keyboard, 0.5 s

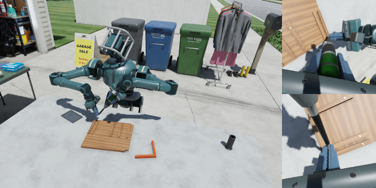R -285 826 1092, 33 94 -9, -27 0 -96, 2. L -177 686 1060, -55 82 15, -60 -51 61, 35. Base. Camera 930, 2 51 86, 100 -4 0

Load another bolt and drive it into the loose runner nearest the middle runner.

R> x2 L> d1 i21 q30 l6 x35
